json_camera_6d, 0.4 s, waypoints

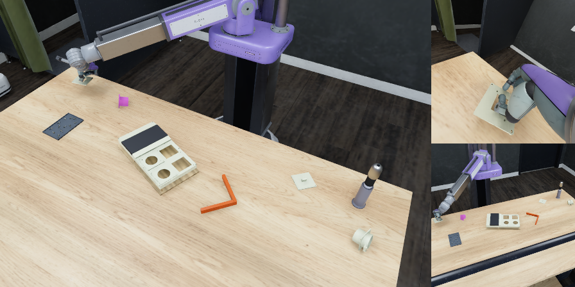R -636 -318 1668, -29 63 72, 22 -69 69, 0, tips 18 34 104, 19 60 104, 7 33 73, -8 29 66, -17 31 59. Base. Camera 1021, 1 -71 -71
{"arm": {"position": [-0.636, -0.318, 1.668], "rotation": [-0.931, -0.360, -0.057, 0.225, -0.691, 0.687], "gripper": 0.000, "thumb": [0.018, 0.034, 0.104], "index": [0.019, 0.060, 0.104], "middle": [0.007, 0.033, 0.073], "ring": [-0.008, 0.029, 0.066], "little": [-0.017, 0.031, 0.059]}, "base": [0.000, 0.000, 0.000]}

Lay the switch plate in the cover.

{"arm": {"position": [-0.595, -0.323, 1.603], "rotation": [-0.946, -0.310, -0.098, 0.160, -0.707, 0.688], "gripper": 0.000, "thumb": [0.017, 0.036, 0.103], "index": [0.019, 0.055, 0.102], "middle": [0.007, 0.033, 0.073], "ring": [-0.008, 0.029, 0.065], "little": [-0.016, 0.031, 0.060]}, "base": [0.000, 0.000, 0.000]}
